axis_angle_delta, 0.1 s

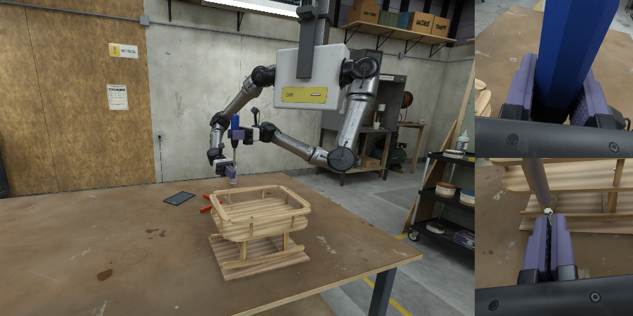R 371 -196 201, 42 88 -22, 90 -43 0, 2. L 386 -188 379, 88 -47 -1, -47 -88 0, 32. Base. Camera 1154 319 519, -82 -51 -25, -54 84 3

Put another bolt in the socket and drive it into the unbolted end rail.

right position: 0.0 0.0 0.0; rotation: -0.77 -0.60 0.21 0.2; gripper: 0.4
left position: 0.0 0.0 0.1; gripper: 2.0
base: 0.0 0.0 0.0
